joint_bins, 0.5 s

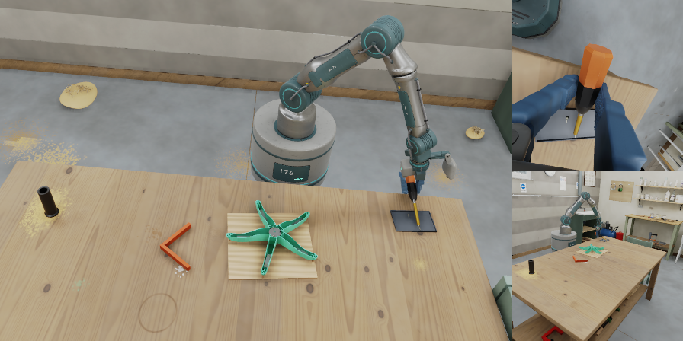R joints -57 33 117 27 23 32, 274 462 52, -6 23 -97, -2 97 23, 31. Torso joints 110. Base. Camera 1503 -129 1283, -71 -1 -70, -6 100 6

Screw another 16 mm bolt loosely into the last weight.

130 129 125 127 130 127 62 128 128 128 128
